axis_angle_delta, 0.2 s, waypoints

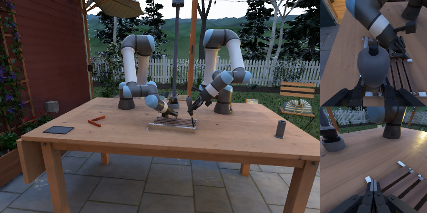R 329 23 46, -68 52 -52, 61 80 1, 0. L 486 126 143, -9 -66 -74, -99 12 1, 29. Camera 1563 51 470, -95 -11 -28, -11 99 1

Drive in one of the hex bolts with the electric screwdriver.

right position: -0.1 0.0 -0.3; rotation: -0.96 -0.29 0.05 0.4; gripper: 0.0
left position: 0.1 0.0 -0.2; rotation: -0.30 -0.81 0.51 0.1; gripper: 0.0
